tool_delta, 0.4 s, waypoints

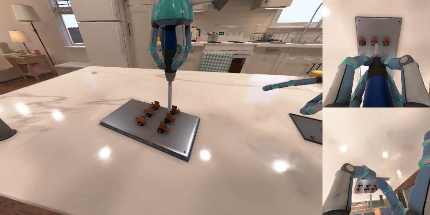R 348 161 210, -48 88 -4, -69 -41 -60, 5, tips 0 -10 111, 93 0 111, 0 9 110, -95 0 109. L 24 59 279, 3 100 -2, 35 -3 -94, 23, tips 0 20 121, 17 0 122, 0 -17 121, -20 0 122. Base. Camera 262, 0 56 83, 100 0 0

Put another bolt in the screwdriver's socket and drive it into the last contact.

R521466491535506577501t500500500i502500498m500501500r499500499 L496498517502497503485t500472481i461498466m502538468r539498468 B500500500
